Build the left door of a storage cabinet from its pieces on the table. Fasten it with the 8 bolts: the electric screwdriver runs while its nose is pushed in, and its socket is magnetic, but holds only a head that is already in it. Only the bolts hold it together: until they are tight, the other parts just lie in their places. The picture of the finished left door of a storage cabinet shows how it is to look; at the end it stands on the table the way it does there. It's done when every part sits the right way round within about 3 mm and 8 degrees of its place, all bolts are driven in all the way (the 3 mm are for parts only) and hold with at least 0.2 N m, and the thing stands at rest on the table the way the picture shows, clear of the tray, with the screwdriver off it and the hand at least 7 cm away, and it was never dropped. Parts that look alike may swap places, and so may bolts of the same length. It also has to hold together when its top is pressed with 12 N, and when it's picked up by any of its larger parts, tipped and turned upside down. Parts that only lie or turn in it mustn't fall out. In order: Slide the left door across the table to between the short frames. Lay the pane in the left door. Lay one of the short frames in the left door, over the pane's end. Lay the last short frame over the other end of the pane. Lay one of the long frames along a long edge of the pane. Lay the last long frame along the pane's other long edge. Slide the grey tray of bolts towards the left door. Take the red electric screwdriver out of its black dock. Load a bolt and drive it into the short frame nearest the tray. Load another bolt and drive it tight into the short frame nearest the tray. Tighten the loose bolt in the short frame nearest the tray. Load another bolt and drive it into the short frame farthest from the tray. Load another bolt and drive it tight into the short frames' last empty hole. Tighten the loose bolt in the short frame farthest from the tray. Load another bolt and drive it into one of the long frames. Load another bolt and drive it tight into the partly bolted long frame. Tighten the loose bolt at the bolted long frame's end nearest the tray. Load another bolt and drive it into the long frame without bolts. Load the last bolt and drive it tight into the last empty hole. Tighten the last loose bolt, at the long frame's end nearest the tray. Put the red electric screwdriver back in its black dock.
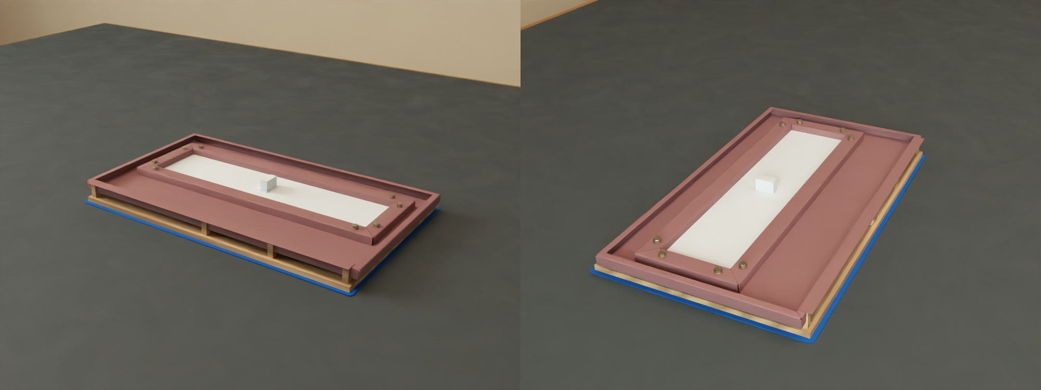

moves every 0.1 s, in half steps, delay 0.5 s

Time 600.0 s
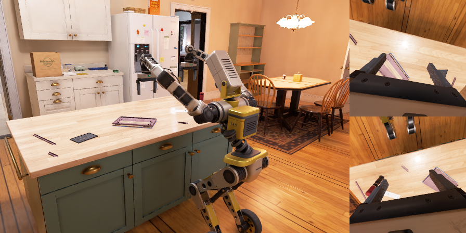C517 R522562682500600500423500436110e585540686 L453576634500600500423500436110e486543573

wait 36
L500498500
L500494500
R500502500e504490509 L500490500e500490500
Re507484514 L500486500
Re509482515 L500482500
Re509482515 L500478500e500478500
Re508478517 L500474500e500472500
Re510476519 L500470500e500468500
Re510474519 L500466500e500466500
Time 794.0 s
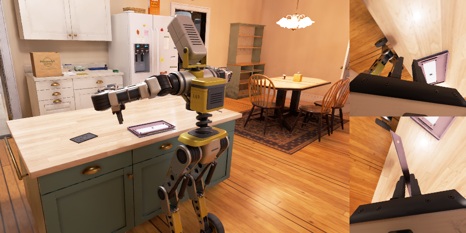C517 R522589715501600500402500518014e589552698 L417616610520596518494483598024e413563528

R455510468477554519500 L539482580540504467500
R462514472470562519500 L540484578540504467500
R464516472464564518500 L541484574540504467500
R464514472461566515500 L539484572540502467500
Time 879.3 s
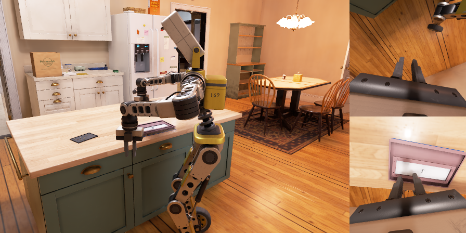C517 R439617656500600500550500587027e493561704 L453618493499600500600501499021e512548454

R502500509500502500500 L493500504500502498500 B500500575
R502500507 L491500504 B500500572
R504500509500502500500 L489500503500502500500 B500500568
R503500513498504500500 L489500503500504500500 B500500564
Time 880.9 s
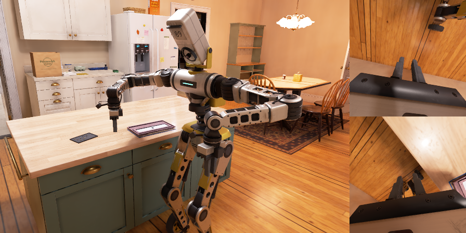C517 R415617572500600500479500598027e421559644 L534618461500600500575500566021e604551471

R496500540500510500500 L458500502500510500500 B515500470
R497502551500512500500 L446502503500512500500 B524499454
R501502554500512498500 L445500506500512500500 B530498443
R505502547500512498500 L452500508500512500500 B532498438
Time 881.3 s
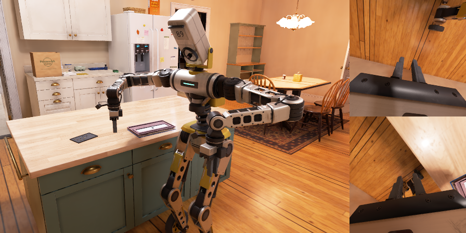C517 R415617571500600500478500598027e420557643 L535618461500600500574500567021e606552472

R505502528500508500500 L469500507 B530498441
R502500507 L493500502 B526499449
R497498487500496500500 L516498496500496500500 B519500463
R490498466500492500500 L534500488500492500500 B509500481
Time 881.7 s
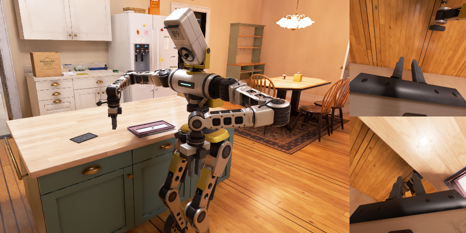C517 R410617586500600500493500600027e425553656 L512618458500600500584500555021e583554458

R487498453500488500500e461518465 L548500481500488502500
R487498453500488500500 L550500484500488502500
R490500466500492500500 L536500489500492500500
R494502482500496500500 L516500494
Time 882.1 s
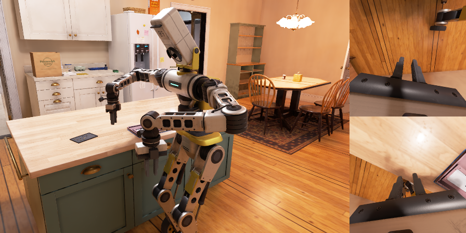C517 R405617606500600500517500599027e435550670 L474618458500600500594500534021e544555443

L504500499500498500500
R500500498 L502500500
L502500499
R500500500500498500500
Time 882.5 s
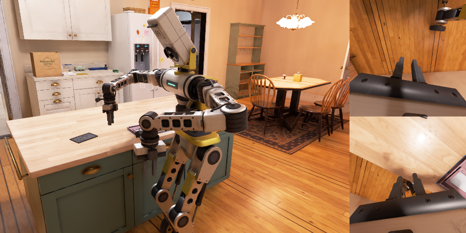C517 R401617600500600500513500599027e429554666 L477617455499600500592501538021e547553442

hold
hold
R500500500
hold
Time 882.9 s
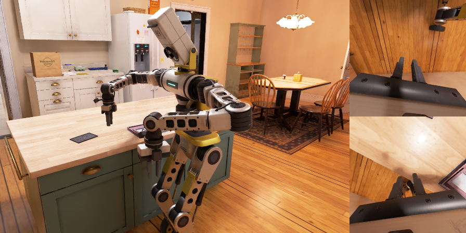C517 R401617597500600500511500599027e428555664 L479618455499600500592501540021e550552442

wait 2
R496502501500498500540
R486502507500492500540
R467506514500480500540
R446510523500468500540
R428516529500456500540
R417520532500448500514
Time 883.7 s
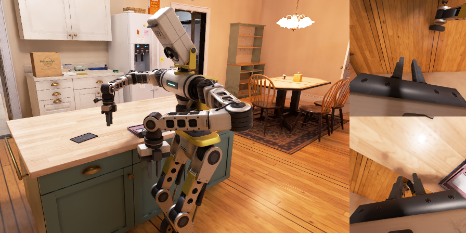C517 R401617597500600500510500599027e428555664 L479618455500600500592501540021e550552442

R411520533500446502500
R409518534500444502500
R408518536500442502500
R407518540501444502500
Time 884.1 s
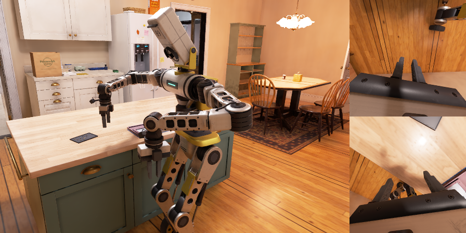C517 R393619600500600500495500600096e427555664 L479618455500600500592501540021e550552442

R411516539501448502500
R419514533500452502500
R436510523500462502500
R461506515501474502500
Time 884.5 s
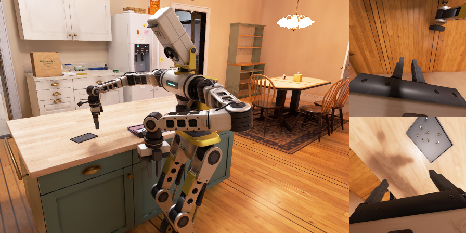C517 R374623608501600500456501590110e424558659 L479618455499600500592501540021e550552442

R482504508501486502500
hold
hold
R498500500
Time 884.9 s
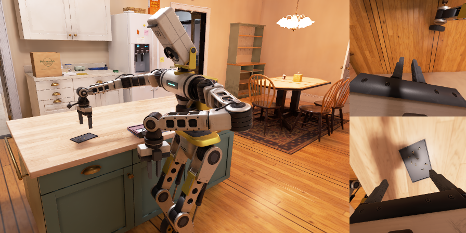C517 R355627616501600500425501566110e418561650 L479618455500600500592501540021e550552442

hold
hold
hold
hold
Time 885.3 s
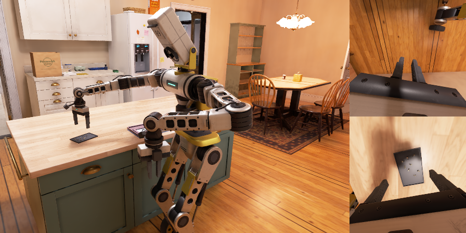C517 R350628618500600500417500555110e416561646 L479618455500600500592501540021e550552442

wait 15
R500502500
R501510502
R500524506
R501546511
R501564513500502500500
R499568512
R499562512500502500500
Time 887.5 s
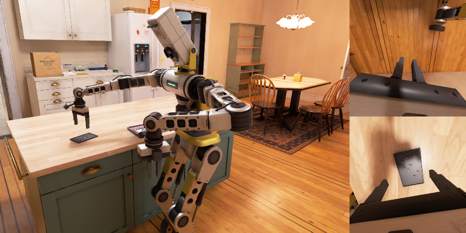C517 R350628618500600500417500556110e416561646 L479618455500600500592501540021e550552442

R500548508
R500534502
R500520500500500500500
R500510500
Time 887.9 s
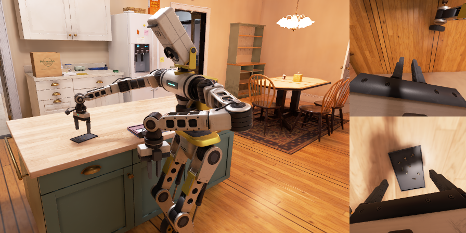C517 R350639620500600500417500556110e416565644 L479618455500600500592501540021e550552442

R500504500
hold
R500500500500500500460
R500500500500500500460
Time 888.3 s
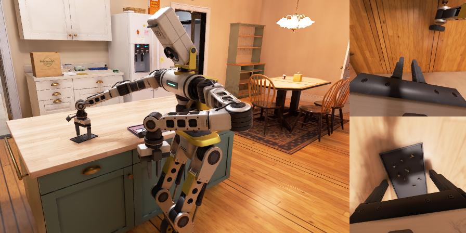C517 R350649622500600500418500557110e415570640 L479618455500600500592501540021e550552442

R500500500500500500460
R500500500500500500490
R500500500500500500490
R500500500500500500490
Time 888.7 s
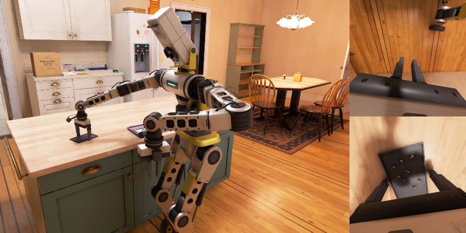C517 R350650622500600500418500557108e415570639 L479618455500600500592501540021e550552442

hold
hold
hold
hold
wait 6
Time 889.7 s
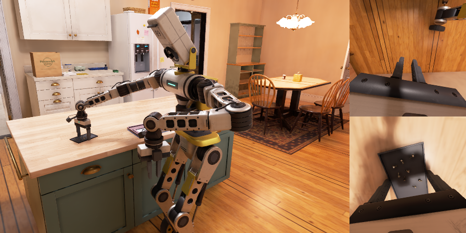C517 R350650622500600500418500557096e415571639 L479618455500600500592501540021e550552442

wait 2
R500498500
R500496500
R500492500
R500486500
R509480498
R520478495
R537478491
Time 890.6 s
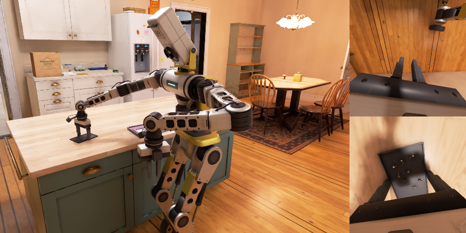C517 R350650622500600500418500557096e415570639 L479618455500600500592501540021e550552442

R553482485
R569488483
R577494483
R581496482
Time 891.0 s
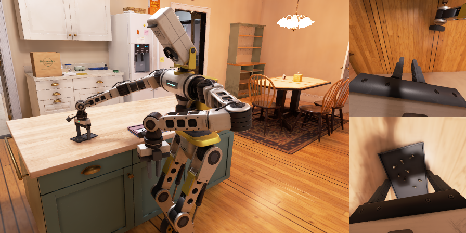C517 R351648621500600500418500557096e416570641 L479618455500600500592500540021e550552442

R582496478
R580494477
R580494477
R579496481
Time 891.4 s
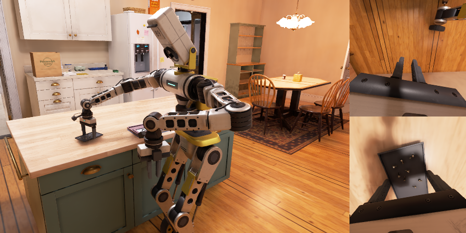C517 R362646619500600500418500557096e421566652 L479618455500600500592500540021e550552442

R575498482
R560502484
R542506488
R525508492
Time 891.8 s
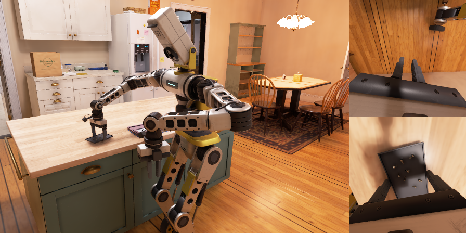C517 R380646614500600500418500557096e427563661 L479618455500600500592500540021e550552442

R510508494
R503504497
hold
R500498500
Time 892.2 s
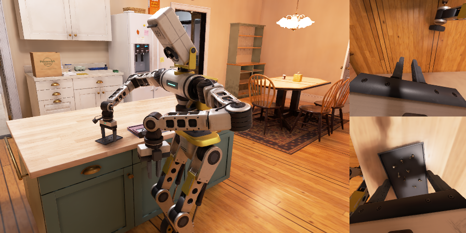C517 R396647610500600500418500557096e430561665 L479618455500600500592501540021e550552442

hold
hold
hold
hold
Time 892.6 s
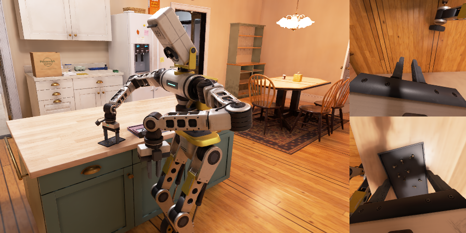C517 R399650609500600500418500557096e430562665 L479618455500600500592501540021e550552442

hold
hold
hold
hold
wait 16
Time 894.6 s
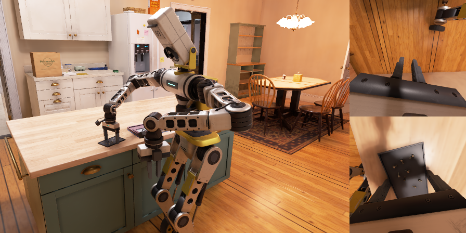C517 R399650609500600500418500557096e430562665 L479618455500600500592501540021e550552442

hold
hold
hold
hold
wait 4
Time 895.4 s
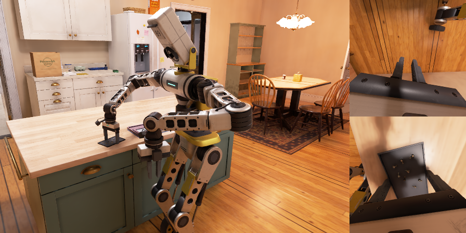C517 R399650609500600500418500557096e430562665 L479618455500600500592501540021e550552442

hold
hold
hold
hold
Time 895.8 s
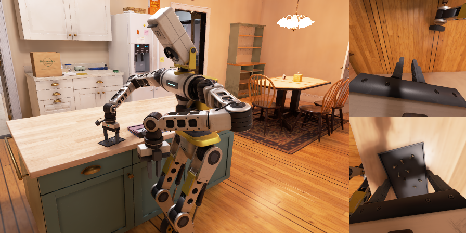C517 R399650609500600500418500557096e430562665 L479618455500600500592501540021e550552442

hold
hold
hold
hold
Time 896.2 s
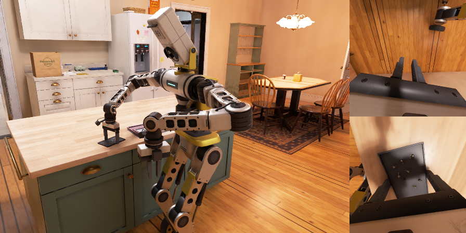C517 R399650609500600500418500557096e430562665 L479618455500600500592501540021e550552442

hold
R500502500500500500514
R500502500500500500512
hold
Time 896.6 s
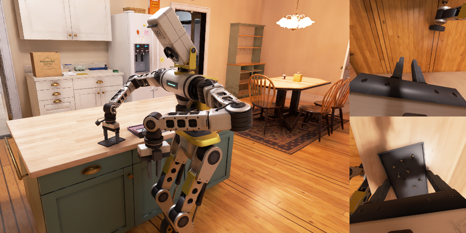C517 R399650609500600500418500557096e430562665 L479618455500600500592501540021e550552442

hold
R500498498
R500492498
R500480498
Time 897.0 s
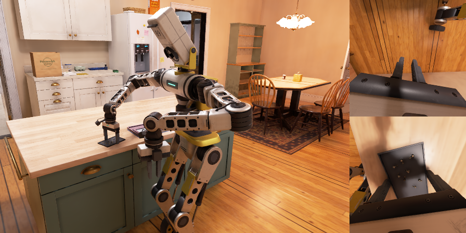C517 R399650609500600500418500557108e430562665 L479618455500600500592501540021e550552442

R500466500
R500458498
R500454500
R500460500500500500460
R500472500500500500460
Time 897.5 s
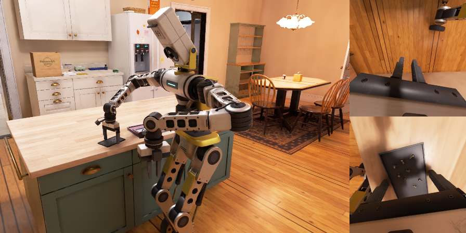C517 R399649609500600500418500557108e430562665 L479618455500600500592501540021e550552442

R498484500500500500460
R498494500500500500489
hold
hold
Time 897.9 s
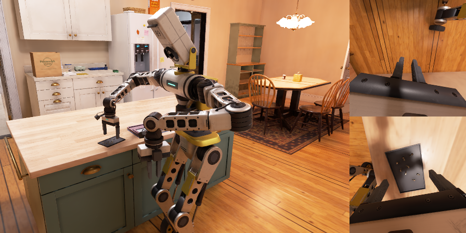C517 R399639609500600500418500557108e432558667 L479618455500600500592501540021e550552442

hold
hold
hold
hold
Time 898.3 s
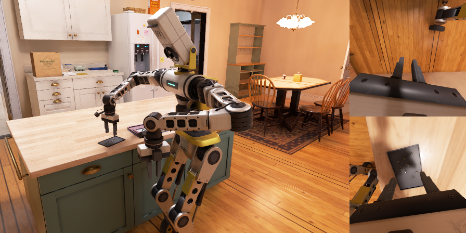C517 R399636609500600500418500557064e432557668 L479618455500600500592501540021e550552442

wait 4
R501500502 L498500501 B500500495
R504500509500502500500 L491500504500502500500 B500500487
R507500520500506500500 L480500507500506500500 B500500479
R510500527500506500500 L475500510500506500500 B500500471
R511500528500506500500 L474500512500506500500 B500500463
R513500528500508500500 L472500511500508500500 B500500455
R513500528500508500500 L474500514500508500500 B500500448
R514500526500506500500 L476498514500506500500 B500500442
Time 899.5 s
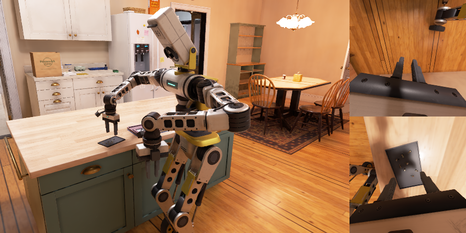C517 R400636612500600500419500559064e434557670 L476618456499600500592501538021e547553441

R513500522500506500500 L480498513500506500500 B500500437
R514500518500506500500 L482500514500506500500 B500500432
R514500516 L484500513 B500500428
R513500514500504500500 L486500513500504502500 B500500424
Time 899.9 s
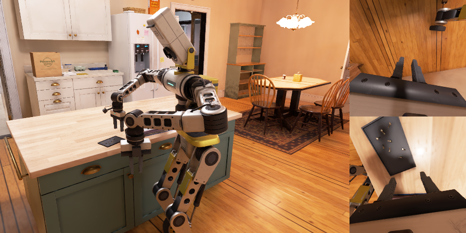C517 R408636630500600500430500572064e450553681 L458618464500600500597500522021e526554439

R512500509 L491500512500504502500 B500500422
R510500509500502500500 L494500509 B500500420
R507500506500502500500 L495500505500502500500 B500500419
R505500503 L497500505 B500500419
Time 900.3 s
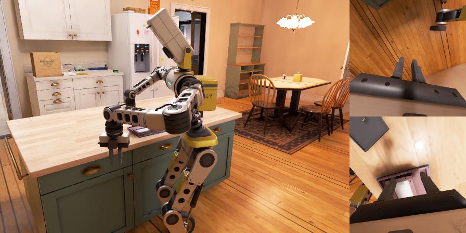C517 R426636655500600500449500586064e477549694 L435618481500600500600500498021e495555441

B500500420
R498500500 L500500498 B500500422
R494500499 L501500494 B500500425
R490500498500498500500 L504500493500498500500 B500500429
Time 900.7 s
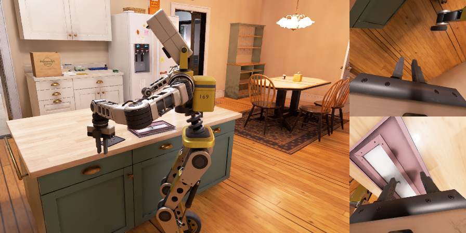C517 R452636676500600500473500596064e511547700 L415618506499600500596501472021e463556452

R488498497 L505500489500496500500 B500500433
R485498496500496500500 L502500486500496500500 B500500438
R482500497500496500500 L501500482500496500500 B500500444
R480502497500496500500 L503500480500496500500 B500500451
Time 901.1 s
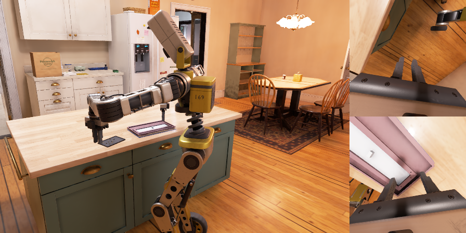C517 R481636690500600500498500600064e544547698 L402618534499600500586501449021e435556470

R476500496500494500500 L504500478500494500500 B500500458
R474500497500494500500 L500500475500494500500 B500500465
R473500499500494500500 L501500473500494500500 B500500472
R473500501500494500500 L501500471500494500500 B500500480
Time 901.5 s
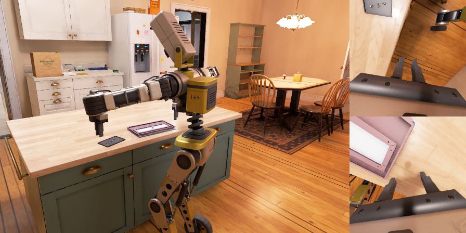C517 R506636695500600500519500598064e573549689 L397618559500600500574501432021e415555491

R469500500500492500500 L500500469500494500500 B500500489
R468500498500492498500 L500500469500492500500
R469500498500494498500e474510512 L501500473500492500500
R478500498500496500500 L501500480
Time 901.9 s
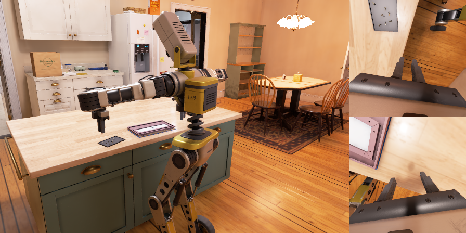C517 R516636695500600500527500596064e582552684 L397618569500600500568501427021e409555498

R490500499 L501502488500498500500
R496500499500498500500
hold
hold
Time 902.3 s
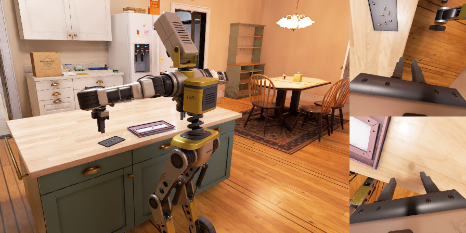C517 R514636695500600500525500597064e581555684 L397618567499600500569501428021e410553496

L500498500
hold
hold
hold
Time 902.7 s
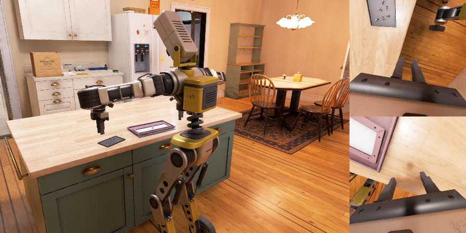C517 R511636695500600500523500597064e578556686 L397618563499600500571501430021e411552493

hold
hold
hold
R503496503
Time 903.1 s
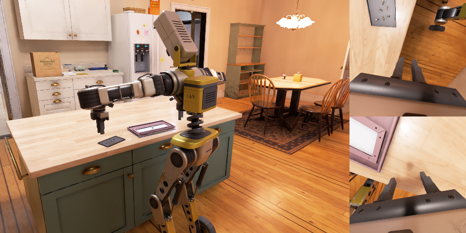C517 R511636695500600500523500597064e578556686 L397618563499600500571501430021e411552493

R508490508500498500500
R517478521500494500500
R532466537500490500500
R543454550500486500500
R547448558500484500500
R550444562500482500500
R550442562500482500500
R550442562500482500500
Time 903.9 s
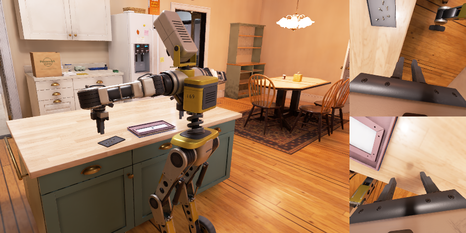C517 R513634697500600500521500598064e580554685 L397618563499600500571501430021e411552493

R550440564500482500500
R549438566500482500500
R547438566500482500500
R548440564500482498500
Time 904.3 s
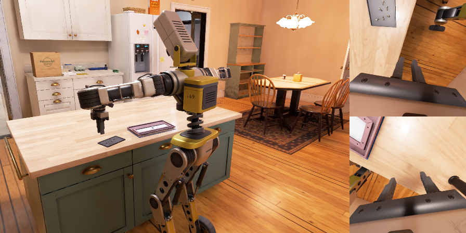C517 R523623710500600500509500600064e586547681 L397618564499600500571501430021e411552493

R548440562500482498500
R548440562500482500500
R550438562500482500500
R549446560500482498500
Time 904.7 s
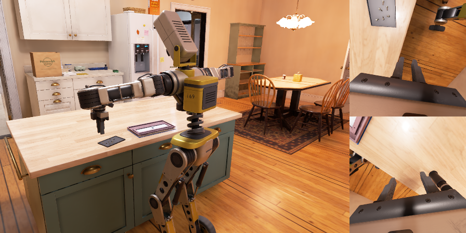C517 R534609724499600500495500600064e590543679 L397618563499600500571501430021e411552493

R545458557502484499500
R538478547502488499500
R526500534500490498500
R515516520
